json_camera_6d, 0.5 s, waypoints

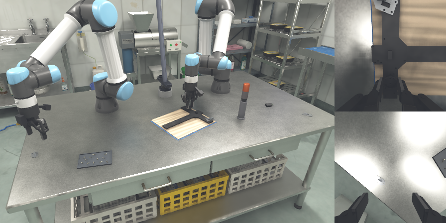R -575 102 1032, 0 88 48, 90 21 -37, 85. L 138 -46 1427, 1 88 48, -79 30 -54, 29. Camera 700, 0 -88 -48
{"right": {"position": [-0.575, 0.102, 1.032], "rotation": [0.426, -0.429, 0.796, 0.905, 0.206, -0.373], "gripper": 0.085}, "left": {"position": [0.138, -0.046, 1.427], "rotation": [0.619, 0.372, -0.691, -0.785, 0.300, -0.542], "gripper": 0.029}}

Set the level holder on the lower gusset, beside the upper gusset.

{"right": {"position": [-0.575, 0.102, 1.032], "rotation": [0.426, -0.430, 0.796, 0.905, 0.205, -0.373], "gripper": 0.085}, "left": {"position": [0.139, -0.040, 1.430], "rotation": [0.619, 0.372, -0.692, -0.785, 0.299, -0.542], "gripper": 0.000}}
